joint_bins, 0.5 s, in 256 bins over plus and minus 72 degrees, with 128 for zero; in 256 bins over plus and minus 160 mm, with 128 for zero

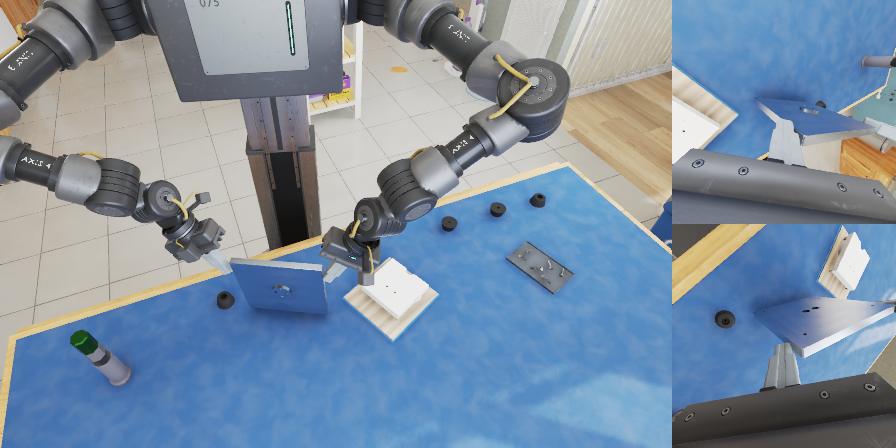R joints 83 33 -121 122 -31 -25 -9, 406 -105 202, 13 45 -88, 13 88 46, 0. L joints 83 34 -116 109 -37 -3 -33, 446 119 202, -4 -47 -88, -18 -87 47, 0. Torso joints 894. Base. Camera 935 114 929, -66 3 -75, 7 100 -2

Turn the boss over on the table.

129 127 132 104 123 174 133 1 129 114 128 96 114 168 133 0 128 128 128 128
